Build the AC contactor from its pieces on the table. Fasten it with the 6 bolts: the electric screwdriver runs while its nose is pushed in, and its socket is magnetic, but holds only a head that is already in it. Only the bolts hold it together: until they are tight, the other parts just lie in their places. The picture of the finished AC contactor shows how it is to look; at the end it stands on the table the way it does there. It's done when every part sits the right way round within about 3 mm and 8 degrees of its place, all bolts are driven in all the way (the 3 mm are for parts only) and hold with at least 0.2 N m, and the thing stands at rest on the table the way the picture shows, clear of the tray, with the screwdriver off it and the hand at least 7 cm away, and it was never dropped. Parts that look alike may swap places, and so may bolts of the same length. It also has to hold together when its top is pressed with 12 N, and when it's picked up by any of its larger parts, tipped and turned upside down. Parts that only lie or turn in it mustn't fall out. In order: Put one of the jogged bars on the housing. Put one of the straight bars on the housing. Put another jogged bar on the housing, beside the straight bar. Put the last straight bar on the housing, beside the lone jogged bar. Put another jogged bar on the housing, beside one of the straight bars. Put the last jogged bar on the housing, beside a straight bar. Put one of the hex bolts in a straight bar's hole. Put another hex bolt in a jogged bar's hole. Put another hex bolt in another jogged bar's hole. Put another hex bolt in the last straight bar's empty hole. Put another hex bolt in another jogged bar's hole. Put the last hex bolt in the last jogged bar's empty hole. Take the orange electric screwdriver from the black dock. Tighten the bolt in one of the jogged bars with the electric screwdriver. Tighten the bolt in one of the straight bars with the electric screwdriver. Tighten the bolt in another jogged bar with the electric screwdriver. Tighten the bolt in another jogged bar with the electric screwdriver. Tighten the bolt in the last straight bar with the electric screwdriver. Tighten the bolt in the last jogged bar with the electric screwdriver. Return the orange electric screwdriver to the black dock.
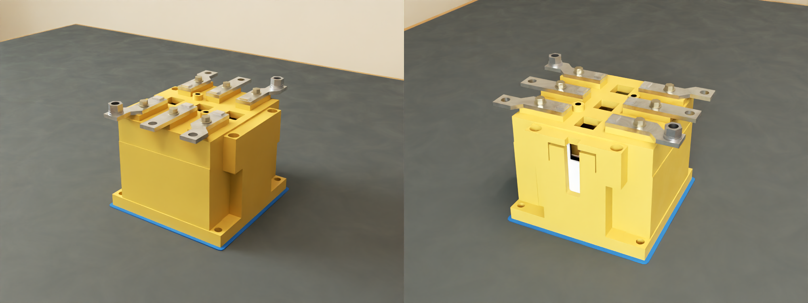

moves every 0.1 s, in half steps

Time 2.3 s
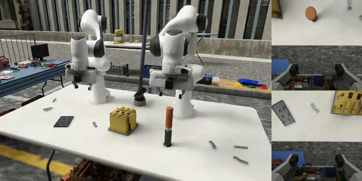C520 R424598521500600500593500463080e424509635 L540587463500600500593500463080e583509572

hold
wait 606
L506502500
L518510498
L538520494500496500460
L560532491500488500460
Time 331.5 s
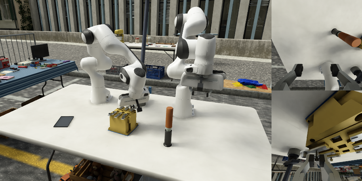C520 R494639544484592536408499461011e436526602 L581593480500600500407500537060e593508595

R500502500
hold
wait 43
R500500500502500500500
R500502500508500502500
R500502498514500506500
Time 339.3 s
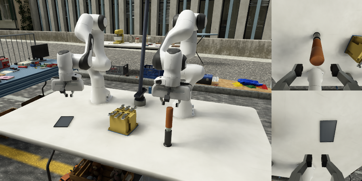C520 R390622551500600500400500503020e421508647 L546611490500600500407500537060e588508589

R486500500500500500500
hold
R500498500
hold
hold
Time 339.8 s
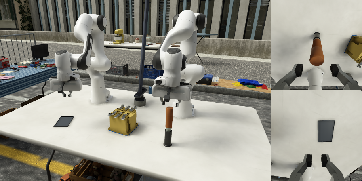C520 R388622551500600500400500503020e420508646 L546611490500600500407500537060e588508589

hold
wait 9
L500510500
L500526500
L500542500
L498552500
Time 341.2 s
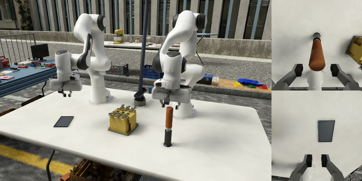C520 R388622551500600500400500503020e420508646 L546616490500600500407500537060e587507586

L498548500
L500538502
L500520500
L500508500
hold
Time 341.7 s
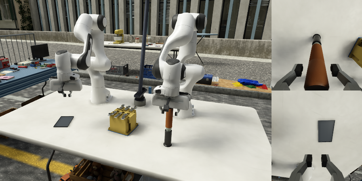C520 R388622551500600500400500503020e420508646 L546624490500600500407500537060e585508581

L500500500500500500460
L500500500500500500460
L500500500500500500460
L500500500500500500460
L500500500500500500462
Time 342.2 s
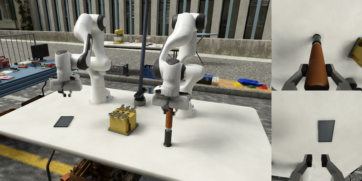C520 R388622551500600500400500503020e420508646 L546624490500600500407500537037e585508581

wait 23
L500490500
L500474500
L500444500
L498412500
L498394498
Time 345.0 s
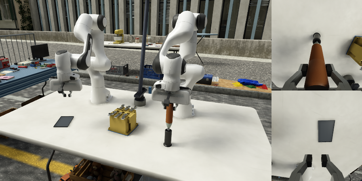C520 R388622551500600500400500503020e420508646 L546614490500600500407500537037e587507587

L498392498e513504552
L486404504
L462418516
L436438529
L414456541500500500500
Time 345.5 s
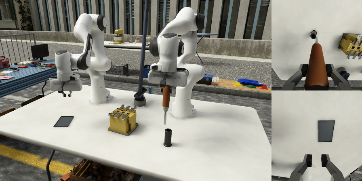C520 R388622551500600500400500503020e420508646 L539592493500600500407500537037e590508597

L401470549
L397478551
L397482553
L397484555
L397484557
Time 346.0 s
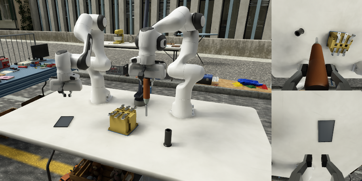C520 R388622551500600500400500503020e420508646 L512586507500600500407500536037e588508597

L399486557
L399486553
L401490551
L414498543
L436510531
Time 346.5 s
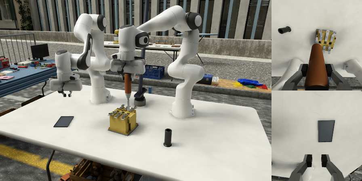C520 R388622551500600500400500503020e420508646 L487584520501600500407501537037e582508590

L464520516
L486524506
L498518500
hold
hold
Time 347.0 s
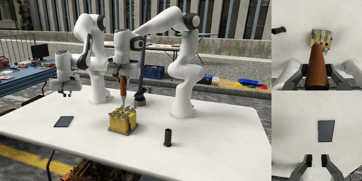C520 R388622551500600500400500503020e420508646 L482589523500600500407500537037e579508587

hold
L500498500
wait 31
L500500500
L500506498
L500510498
L500508498
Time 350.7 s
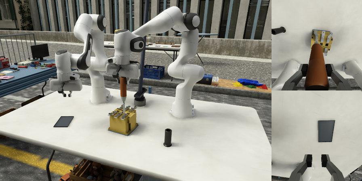C520 R388622551500600500400500503020e420508646 L482591522500600500407500537037e579508587

L500506500
L500506500
L502506500
L502506500
L502510500
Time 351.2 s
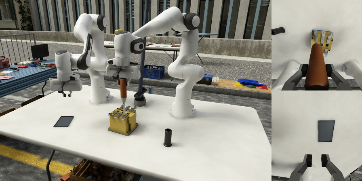C520 R388622551500600500400500503020e420508646 L482592522500600500407500537037e579508587

L500512500
L500510500
L500508500
hold
hold
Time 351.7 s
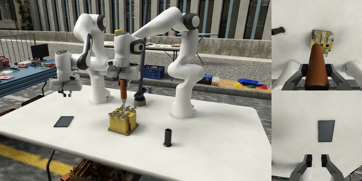C520 R388622551500600500400500503020e420508646 L482593522500600500407500537037e578508586

L500506500
hold
hold
hold
L500506500
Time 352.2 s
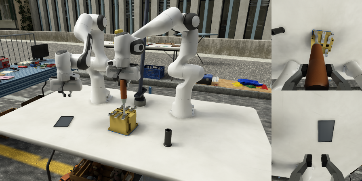C520 R388622551500600500400500503020e420508646 L482594522500600500407500537037e578508586

hold
hold
hold
L500506500
hold
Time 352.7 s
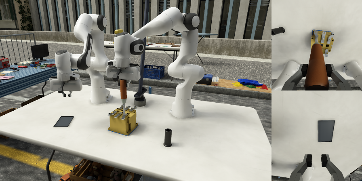C520 R388622551500600500400500503020e420508646 L482594522500600500407500537037e578508586

hold
L502506500
hold
hold
L500506500
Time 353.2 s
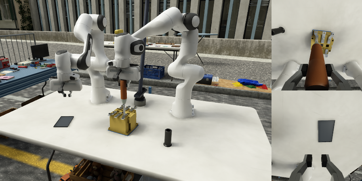C520 R388622551500600500400500503020e420508646 L482594522500600500407500537037e578508586

hold
hold
L500506500
hold
L500506500
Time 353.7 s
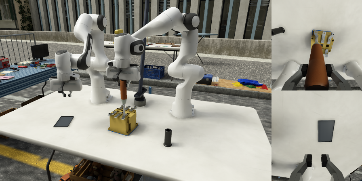C520 R388622551500600500400500503020e420508646 L482594522500600500407500537037e578508586

L500506500
hold
L500506500
hold
L500508500
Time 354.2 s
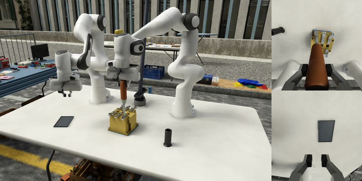C520 R388622551500600500400500503020e420508646 L482595522501600500407500537037e578508585

hold
hold
hold
L502506500
hold
